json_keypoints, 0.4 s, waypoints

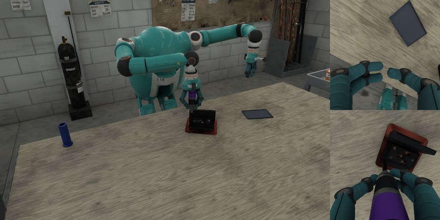R 542 -49 148, 1 3 -100, 21 98 4, 22, tips 0 -20 145, 12 17 146, -12 19 146. L 435 405 184, 0 0 -100, 49 -87 0, 7, tips 0 13 130, 12 -11 131, -12 -12 131. Base. Camera 1409 -568 664, -81 35 -47, 41 91 -3
{"right": {"points": [540.6, -53.6, 267.6, 537.5, -69.7, 146.9, 546.2, -29.1, 148.4], "thumb": [0.0, -20.5, 145.0], "index": [11.5, 17.4, 145.6], "middle": [-11.5, 19.0, 145.7]}, "left": {"points": [435.7, 405.9, 303.8, 442.0, 393.8, 183.8, 428.6, 417.2, 183.7], "thumb": [0.0, 12.6, 129.5], "index": [11.5, -11.4, 131.0], "middle": [-11.5, -11.5, 130.9]}, "base": [0.0, 0.0, 0.000]}

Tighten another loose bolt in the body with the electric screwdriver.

{"right": {"points": [540.7, -53.5, 261.6, 539.1, -62.4, 141.2, 544.6, -36.5, 142.1], "thumb": [0.0, 9.0, 130.5], "index": [11.5, -4.4, 136.2], "middle": [-11.5, -7.7, 132.8]}, "left": {"points": [436.1, 405.9, 303.3, 442.4, 393.6, 183.3, 428.9, 417.3, 183.3], "thumb": [0.0, 12.2, 129.7], "index": [11.5, -11.5, 131.0], "middle": [-11.5, -11.6, 131.0]}}
